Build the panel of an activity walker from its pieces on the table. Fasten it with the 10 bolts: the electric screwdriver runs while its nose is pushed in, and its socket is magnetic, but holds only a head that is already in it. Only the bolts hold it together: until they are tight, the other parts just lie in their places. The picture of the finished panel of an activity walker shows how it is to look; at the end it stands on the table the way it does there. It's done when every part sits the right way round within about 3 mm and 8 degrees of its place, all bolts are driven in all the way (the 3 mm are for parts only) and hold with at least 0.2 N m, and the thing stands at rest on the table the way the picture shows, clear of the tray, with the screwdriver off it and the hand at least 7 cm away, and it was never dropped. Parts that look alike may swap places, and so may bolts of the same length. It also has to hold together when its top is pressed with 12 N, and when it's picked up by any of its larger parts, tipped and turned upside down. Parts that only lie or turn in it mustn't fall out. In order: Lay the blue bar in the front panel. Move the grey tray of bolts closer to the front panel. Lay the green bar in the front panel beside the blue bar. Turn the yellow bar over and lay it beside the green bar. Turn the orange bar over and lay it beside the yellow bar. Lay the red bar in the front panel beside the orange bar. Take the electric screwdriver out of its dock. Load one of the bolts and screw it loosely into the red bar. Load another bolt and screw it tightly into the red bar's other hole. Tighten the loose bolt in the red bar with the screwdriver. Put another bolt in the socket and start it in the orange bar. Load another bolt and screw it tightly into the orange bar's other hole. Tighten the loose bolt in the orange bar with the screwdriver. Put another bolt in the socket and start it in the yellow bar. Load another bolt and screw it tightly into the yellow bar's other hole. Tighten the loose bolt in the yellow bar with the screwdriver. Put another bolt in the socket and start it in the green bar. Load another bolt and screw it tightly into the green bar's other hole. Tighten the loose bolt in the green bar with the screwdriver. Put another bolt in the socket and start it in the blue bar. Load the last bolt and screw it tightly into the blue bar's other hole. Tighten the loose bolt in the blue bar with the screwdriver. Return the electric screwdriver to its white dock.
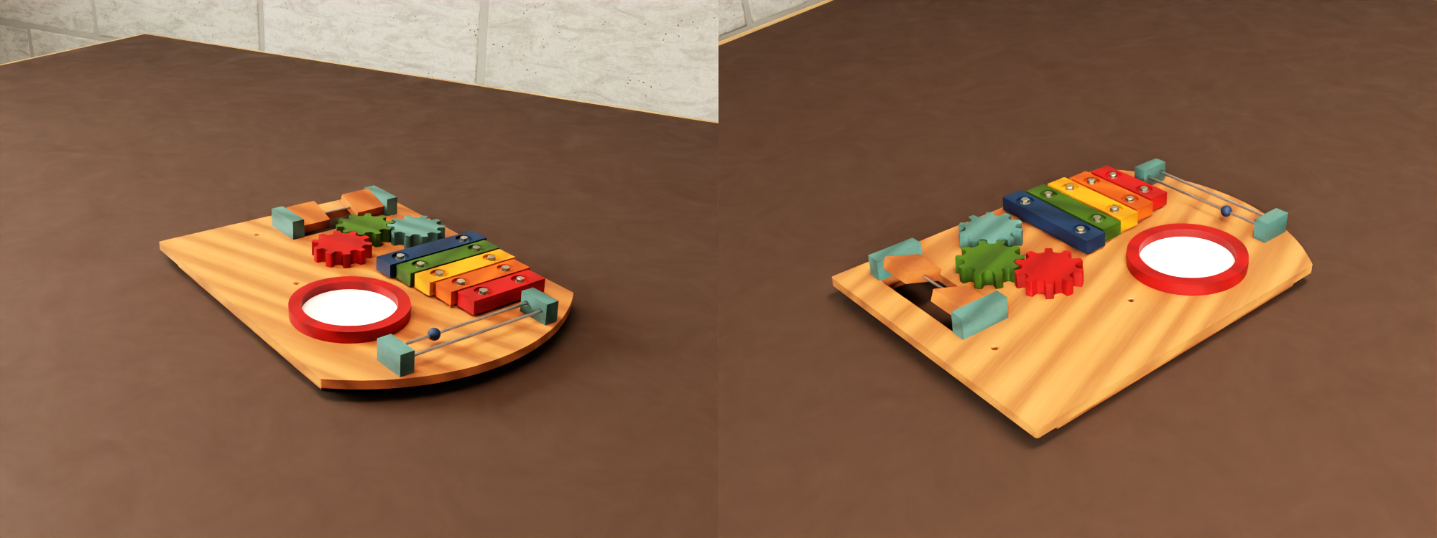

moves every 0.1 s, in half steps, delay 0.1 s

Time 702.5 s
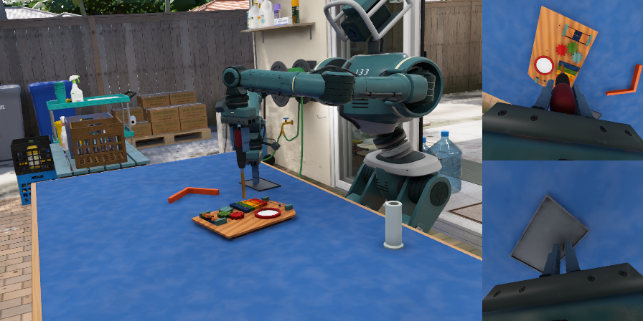C514 R506628682500600501485501401011e514546751 L496579604501600500432500573035e561533570

R502510501500498500500
R502510501
R500508500
R498508499
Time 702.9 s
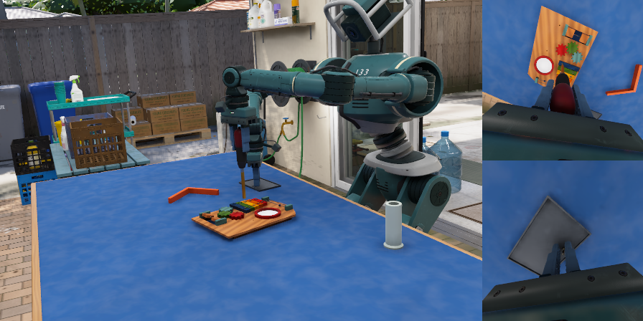C514 R506630681500600501487501401011e514547751 L496579604501600500432500573035e561533570

R497506501
R500506500
R502506501
R500500500
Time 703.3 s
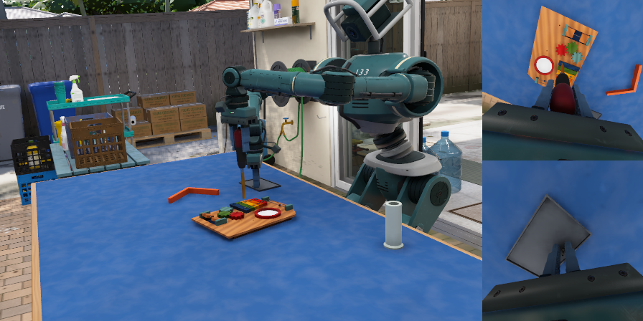C514 R506631681500600500487500401011e514547750 L496579604500600500432500573035e561533570

hold
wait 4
R502500501500500500489
hold
hold
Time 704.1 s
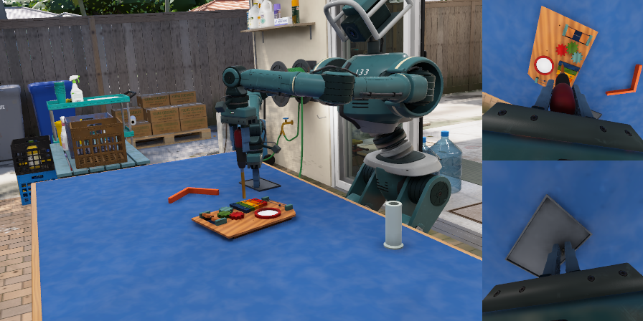C514 R506631682500600500487500401007e514547750 L496579604501600500432500573035e561533570

hold
hold
R506500501
R515500506
R519500506
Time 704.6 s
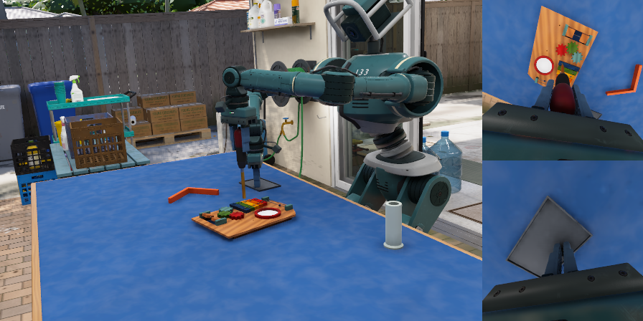C514 R507631682500600500487500401006e514547750 L496579604501600500432500573035e561533570

R518500505500500500515
R511500504500500500504
R505500503
R497500501
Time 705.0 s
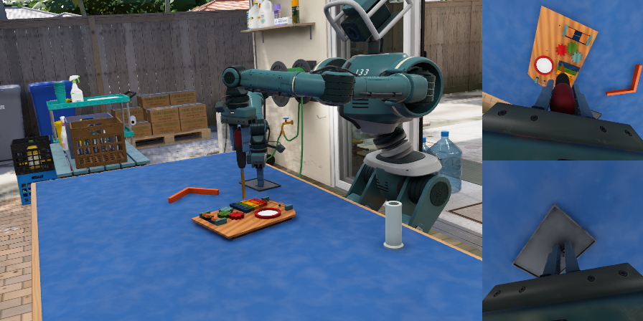C514 R510631683500600500487500401010e515547752 L496579604501600500432500573035e561533570

R487500502
R480498503
R477498503
R483500502
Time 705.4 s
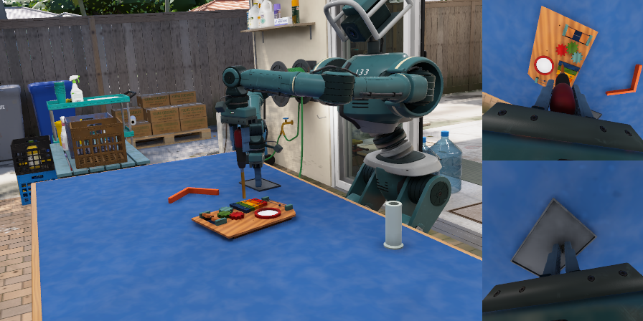C514 R507631683500600500487500401010e515547752 L496579604501600500432500573035e561533570

R490502501500500500490
R496502500
hold
hold
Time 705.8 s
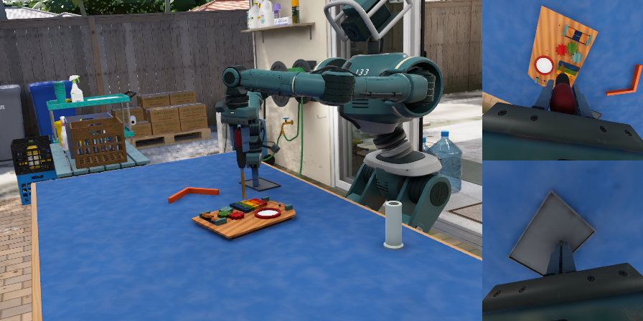C514 R505631683500600500487500401002e515547752 L496579604500600500432500573035e561533570

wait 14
R500498500498502499500 L500498500500502500500
R502482497490512497500 L502496505505514503500
R501464489479526493500 L506494510511528504500
R496450470469540485500 L510492515517540507500
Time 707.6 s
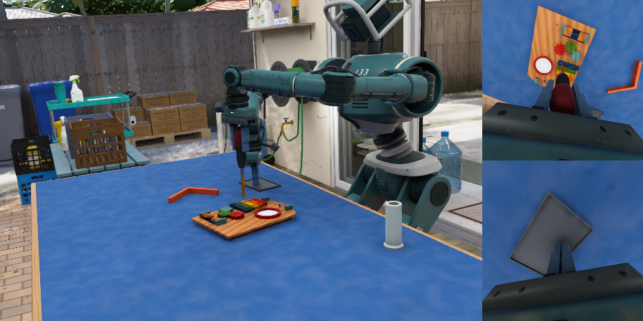C514 R505628683502600496482496402002e516547753 L496579605499600503437498577035e562534569

R487446449462550478500 L511492518519548511500
R477454434458554472500 L508490518520552514500
R471464426459554467500 L507490520519554515500
R466478423459550463500 L509490521518552517500
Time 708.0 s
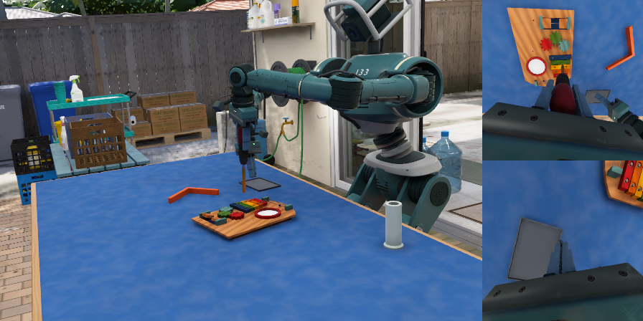C514 R502619672512594467446478418002e519546759 L498577608495598517468482593035e565536564

R462486421461548459500 L509490521519552520500
R462494421464546454500 L509490521518552522500
R462496421466544451500e482538462 L508490523517550523500
R465498420466540451500 L506496526515544522500
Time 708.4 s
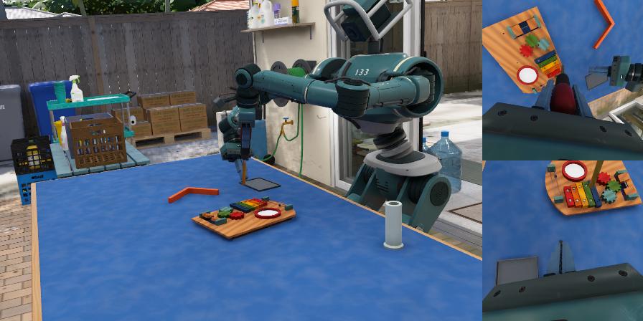C514 R495616656522576439416483448002e517552754 L499576612490594532507469595035e568540559

R470498419469534453500 L503502531512536519500
R487502430481520469500 L498508529507522511500
R502506448492510486500 L495510525
R506504473 L497508514
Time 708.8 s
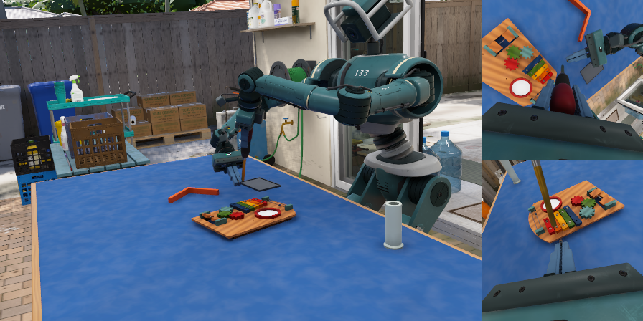C514 R490616641527557422405501468002e514561745 L499577618488590541531464588035e569545558

R505502491 L499502506
hold
hold
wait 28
L490502501
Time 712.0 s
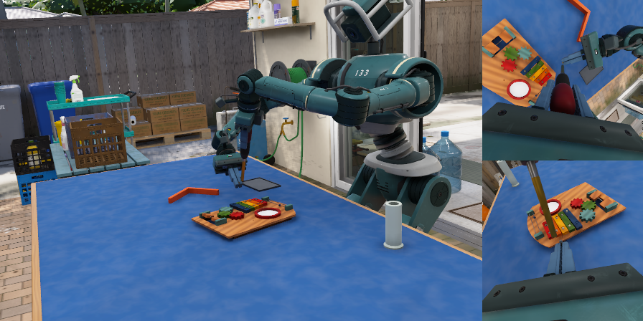C514 R491616638526556422405501469002e513562743 L499578620488590541531464588035e568545559

L482506504
L484510505
L492508502
L497502505
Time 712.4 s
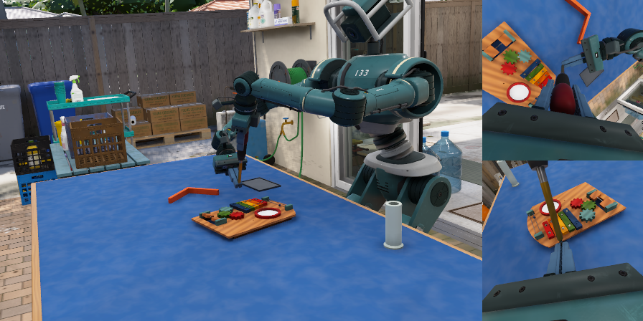C514 R491616638526556422405501469002e513562743 L496579620488590541531464588035e567546561

R500498500 L498498508
L501498507
hold
L504502498
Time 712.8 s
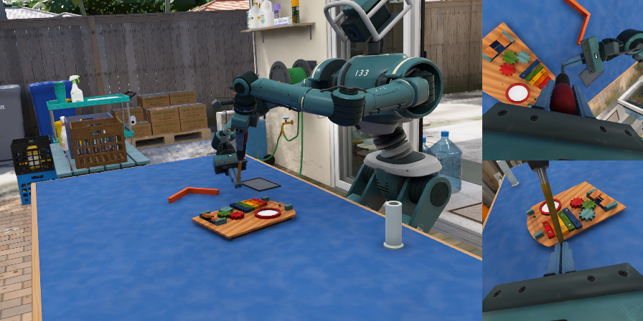C514 R491617639526557422405501469002e513562743 L496579621487590541531464588035e566546562

L503504495
L504502498
L503500502
L502498505501492498500
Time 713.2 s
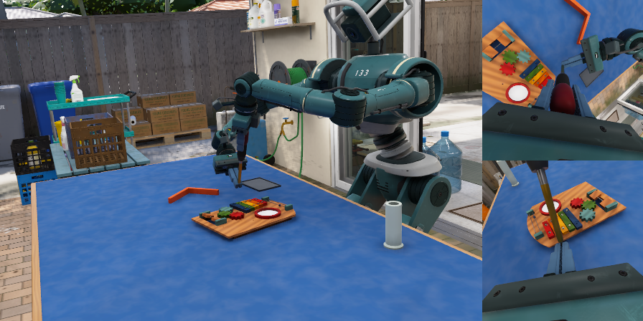C514 R491617638526557422405501469002e513562743 L496579621487590541531464588035e567546561

R500498500498500499500 L499496506503482490500
L498498503507458479500
L499502502511434469500
L499504497515418462500
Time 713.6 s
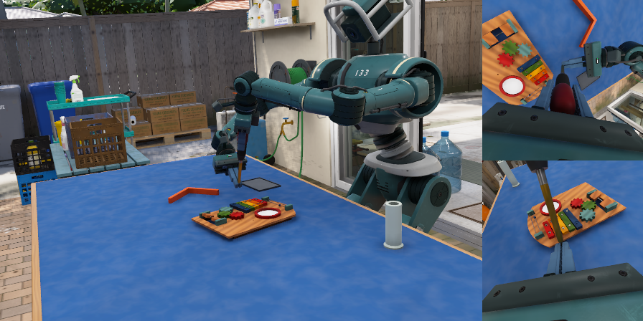C514 R491616639527556422405501468002e513562743 L496579621487590541508460591035e566545562

L499502497516414461500
L498502499515412458500
L500498500513410457500
L500498500513410457500
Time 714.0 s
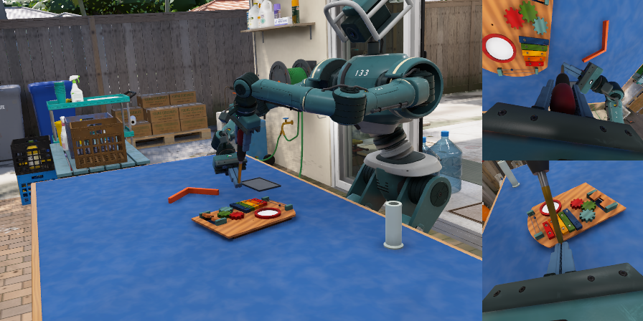C514 R491616638527556422405501468002e513562743 L496580621488590542443459571035e567545561

L503500499513416461500
L501500498509444475500
L500498500504476489500
L500498500
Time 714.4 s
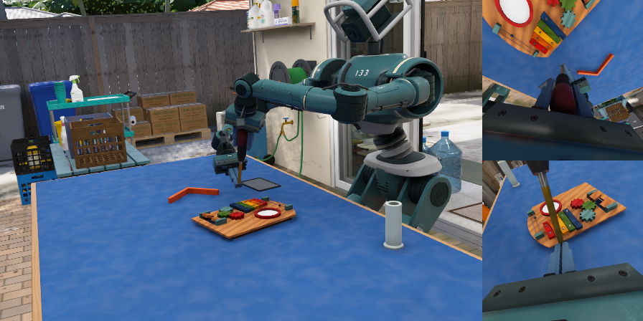C514 R491616638527556422405501468002e513562743 L497580621487589543409472531035e567544560

L500498500500500500500
hold
hold
hold
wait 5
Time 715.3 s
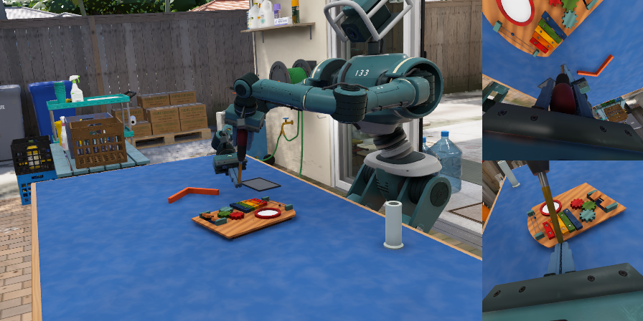C514 R491616638527556422405501468001e513562743 L497580621487589543409472531035e567544560

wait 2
L500500500498506503500
R500500500500500500514 L500500500498516508500
R500500500500500500510 L500500500498518508500
L500500500
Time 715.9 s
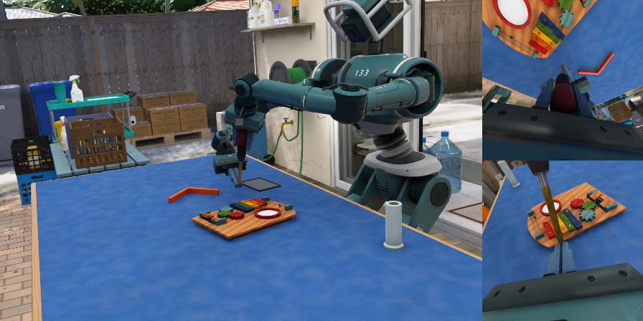C514 R491616638527556422405501468007e513562743 L497580621487589543412470537035e567544561

hold
hold
L502490497
L503478490
L495474484488506500500
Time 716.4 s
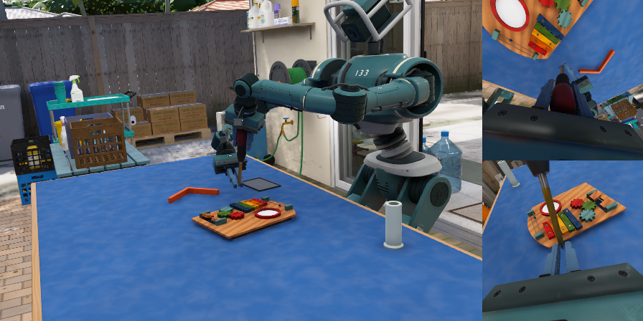C514 R491616638527556422405501468012e513562743 L497580621488590543414469540035e567544561

L484482484472516500500
L475494488462526499500
L469502489458530497500
L467510488459530495500
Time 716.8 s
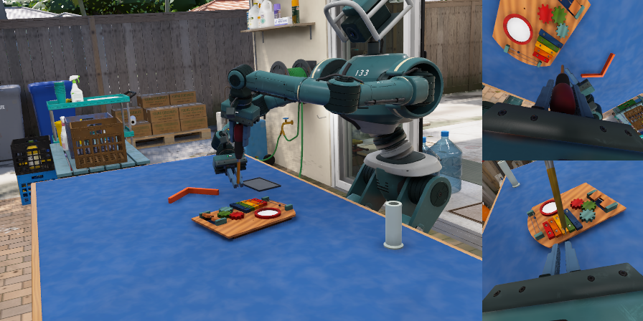C514 R491616638527556422405501468012e513562743 L494576618492595529418477553035e563538567

L466516490460528493500
L474522492469522494500
R500500500 L489526496483512497500
L498522496
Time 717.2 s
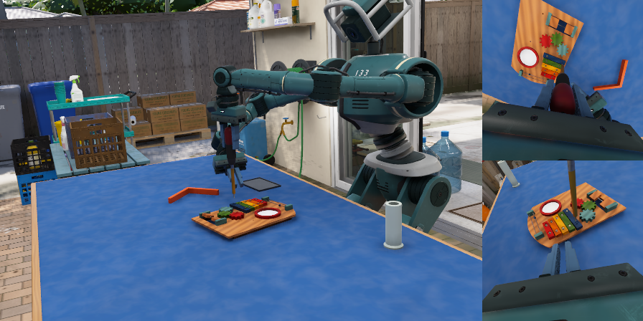C514 R491616638527556422405501468012e513562743 L488579616500600503430498571035e555533583

L500512500
L500502500500500500500
hold
hold
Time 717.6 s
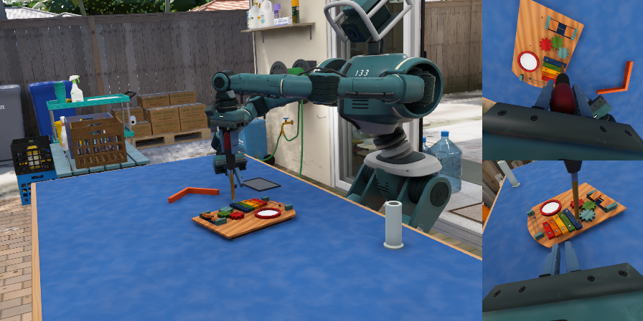C514 R491616638527556422405501468012e513562743 L487583615500600500431500573035e555534584

hold
hold
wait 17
L502500501
L502502504
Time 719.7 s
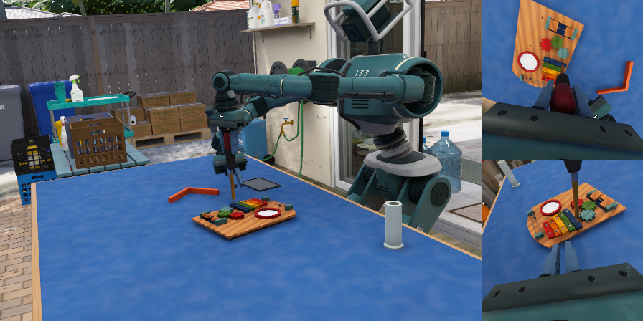C514 R491616638527556422405501468012e513563743 L487582615500600500431500573035e555534584

hold
L502502501
L500502500
L501504498
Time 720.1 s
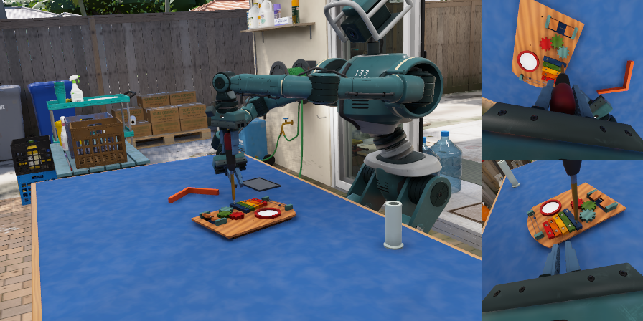C514 R491616638527556422405501468012e513563743 L487583616500600500431500573035e555535584

L500504500
hold
L500502500
L500502500
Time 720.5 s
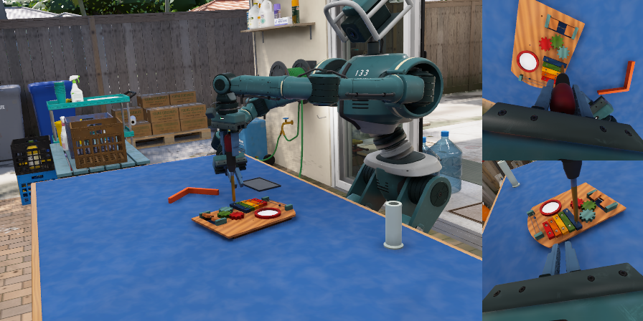C514 R491616638527556422405501468012e513563743 L487584616500600500431500573035e555535584

L500502500
L500502500
L502502501
L502504501
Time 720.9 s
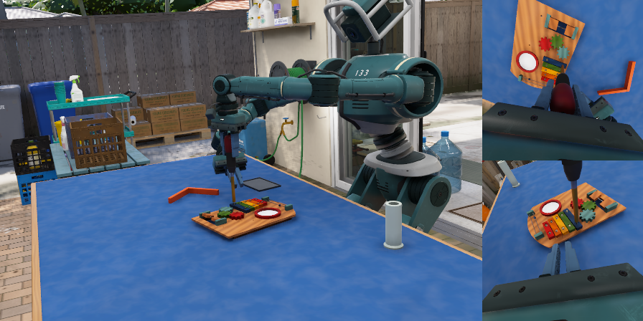C514 R491616638527556422405501468012e513563743 L487585616500600500431500573035e555536584

L500502500
L500502500
L500502500
L500504500
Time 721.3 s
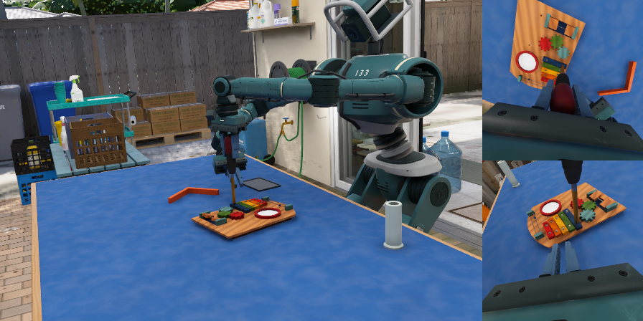C514 R491616638527556422405501468012e513563743 L488586616500600500431500573035e555536583

hold
L500504500
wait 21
R505500491 L500506500
R508496482502500501503 L500508500
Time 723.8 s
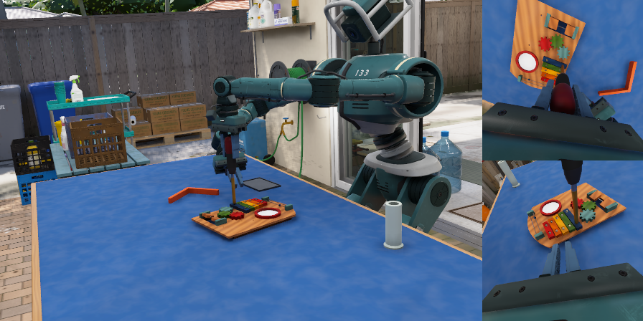C514 R491616638527556422405501468012e513563743 L488586616500600500431500573035e555536583

R516494468
R521494459502500501494 L500508500
R525496452 L500510500
R526500450502500501500
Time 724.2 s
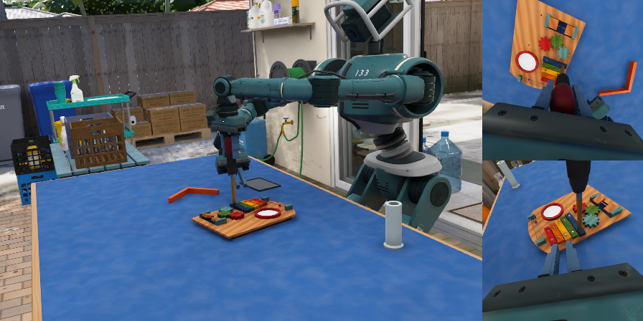C514 R494615633526557422405501468010e512562739 L488586616500600500431500573035e555536583

R523512456
R517522466
R512528479
R508526486
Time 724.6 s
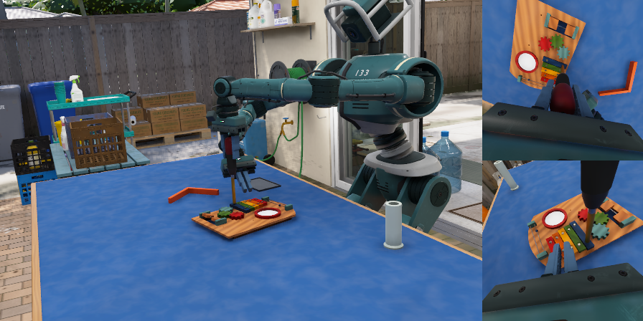C514 R499617624526558423405501468007e510563733 L488587616500600500431500573035e555536583

R505520491 L499510502
R502514497
R498510499
R499510502 L500508500
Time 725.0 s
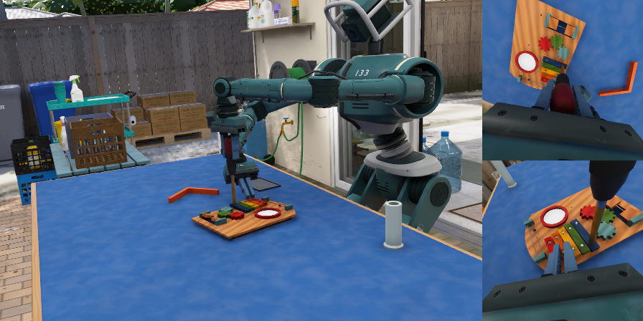C514 R500622622526558423405501468007e510565731 L488587616500600500431500573035e555537584

R499508502e499496497 L500510500
R499508502
R499510502
R500512500 L498510499
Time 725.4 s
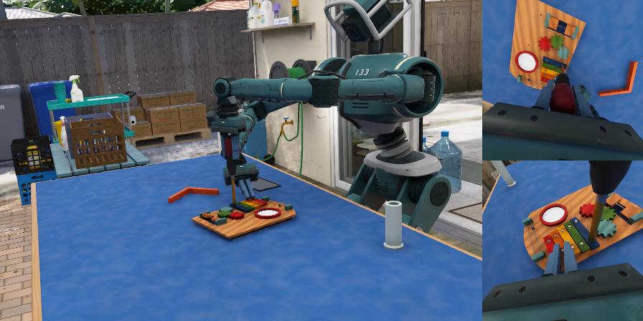C514 R500623622526557422405500468007e510565730 L488587616500600500431500573035e555536583

hold
L498510499
hold
R501512503 L500510500
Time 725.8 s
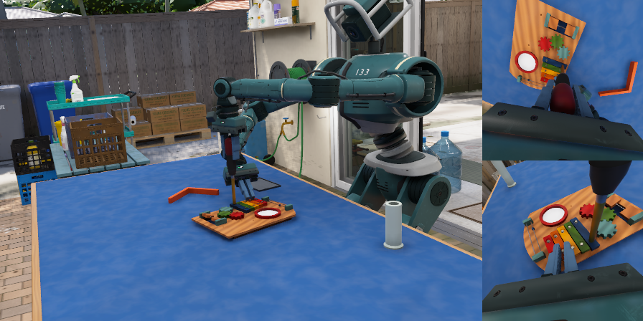C514 R500623622526557422405500468007e510566730 L488587616500600500431500573035e555537583

hold
hold
hold
hold
